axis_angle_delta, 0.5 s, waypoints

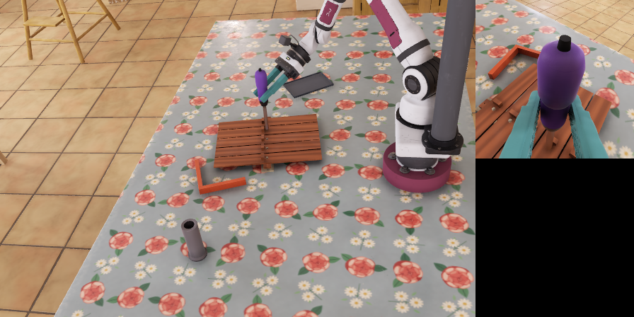R 432 -136 150, 66 55 -50, 64 -77 -1, 29. Camera 111 1071 959, 26 -73 -64, -97 -22 -14

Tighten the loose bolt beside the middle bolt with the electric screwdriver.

position: -0.1 0.0 -0.8; rotation: -0.95 0.15 0.28 0.5; gripper: 2.0
